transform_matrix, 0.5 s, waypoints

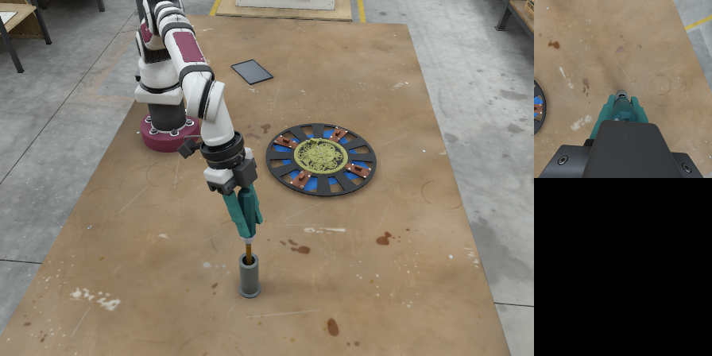R 307 -504 975, 27 -15 -95, -49 -87 0, 28. Camera 385 -996 1563, -7 72 -69, 100 10 0
matrix: 0.831 -0.488 0.266 0.307 -0.465 -0.873 -0.149 -0.504 0.305 0.000 -0.952 0.975; gripper: 0.028

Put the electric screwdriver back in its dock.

matrix: 0.835 -0.483 0.265 0.307 -0.462 -0.876 -0.140 -0.504 0.300 -0.005 -0.954 0.908; gripper: 0.000
